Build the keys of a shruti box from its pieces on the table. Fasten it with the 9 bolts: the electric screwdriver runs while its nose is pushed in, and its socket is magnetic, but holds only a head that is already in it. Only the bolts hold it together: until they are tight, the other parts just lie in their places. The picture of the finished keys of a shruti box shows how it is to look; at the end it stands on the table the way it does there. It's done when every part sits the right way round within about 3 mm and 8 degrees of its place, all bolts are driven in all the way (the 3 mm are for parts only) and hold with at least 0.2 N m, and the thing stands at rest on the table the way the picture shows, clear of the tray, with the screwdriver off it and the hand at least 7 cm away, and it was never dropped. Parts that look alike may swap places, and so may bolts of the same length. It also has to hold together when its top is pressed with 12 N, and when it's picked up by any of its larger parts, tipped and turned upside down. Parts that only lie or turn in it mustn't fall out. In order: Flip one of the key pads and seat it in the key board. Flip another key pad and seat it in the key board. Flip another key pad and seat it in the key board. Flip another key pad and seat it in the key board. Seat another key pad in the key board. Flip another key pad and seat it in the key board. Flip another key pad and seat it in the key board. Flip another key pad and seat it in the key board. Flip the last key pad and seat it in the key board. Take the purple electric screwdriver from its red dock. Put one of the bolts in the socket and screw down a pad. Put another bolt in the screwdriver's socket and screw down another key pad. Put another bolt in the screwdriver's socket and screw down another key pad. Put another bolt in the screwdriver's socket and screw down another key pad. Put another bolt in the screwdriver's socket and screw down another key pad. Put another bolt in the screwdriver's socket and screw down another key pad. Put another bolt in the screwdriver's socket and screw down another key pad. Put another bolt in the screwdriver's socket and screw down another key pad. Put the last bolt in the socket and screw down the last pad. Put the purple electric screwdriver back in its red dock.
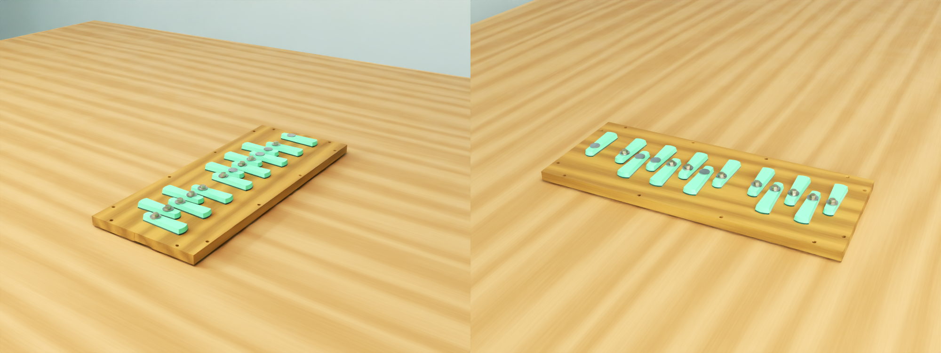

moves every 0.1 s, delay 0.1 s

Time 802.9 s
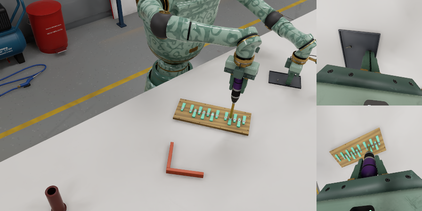C543 R575695483501600498589498454033e505636500 L655737546493600504459501409002e644692614

hold
hold
R500503500
L500500500
R500503500 L500497500
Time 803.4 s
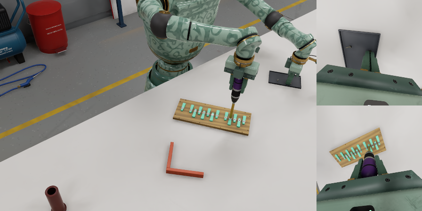C543 R575695483501600498589498454033e505636500 L655737546493600504459501409002e644692614

R500503501 L500492500
R500503501 L500485500500499500500
L497482500500496501500
R500503500 L493482497500491503500
R500504500 L489485495499484505500
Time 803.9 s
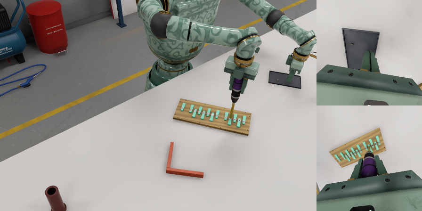C543 R575695483501600497589498454033e505636500 L654731545492600504463500407002e646688614

L485490493499477507500
L482494492499472508500
L480496491500469509500
L478497491501468511500e498504501
L478497490501467512500
